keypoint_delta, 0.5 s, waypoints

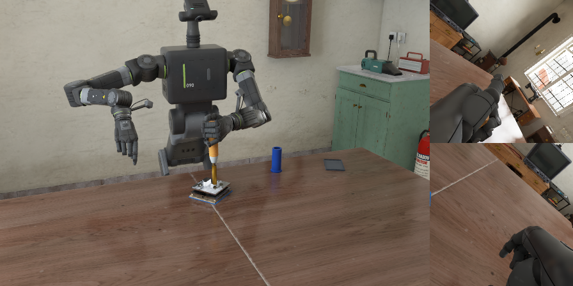R -300 519 1337, 1 100 0, 33 0 -94, 30, tips 16 16 124, 15 78 125, 6 44 74, -10 40 66, -22 39 59. L -76 395 1307, -100 3 -8, -8 -2 100, 0, tips 54 -100 78, 21 -35 71, 5 -30 64, -11 -31 67, -30 -50 77. Base. Camera 671, -1 33 94, 100 2 0

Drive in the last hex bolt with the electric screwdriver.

R500500500498500505501500496t500500500i500500500m500500500r500500499l500500500 L502507501499502499499502499t500500500i500497495m500497495r500498496l500500499 B500500500
